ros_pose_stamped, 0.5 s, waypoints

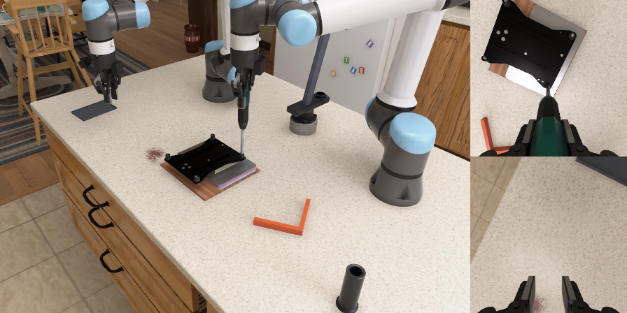R 558 -371 172, 0 0 -100, -87 -50 0, 30. L 344 50 254, -1 1 -100, -89 -45 1, 28. Camera 1036 817 761, -54 -62 -57, -76 65 1
right_pose: {position: {x: 0.5584, y: -0.3714, z: 0.1722}, orientation: {x: 0.865, y: -0.501, z: 0.000, w: 0.002}}
right_gripper: {position: 0.0299}
left_pose: {position: {x: 0.3435, y: 0.0495, z: 0.2540}, orientation: {x: 0.851, y: -0.525, z: -0.006, w: 0.000}}
left_gripper: {position: 0.0284}

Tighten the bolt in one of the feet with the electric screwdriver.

right_pose: {position: {x: 0.5585, y: -0.3714, z: 0.1722}, orientation: {x: 0.865, y: -0.501, z: 0.000, w: 0.002}}
left_pose: {position: {x: 0.3436, y: 0.0494, z: 0.2550}, orientation: {x: 0.851, y: -0.525, z: -0.006, w: 0.000}}
left_gripper: {position: 0.0000}
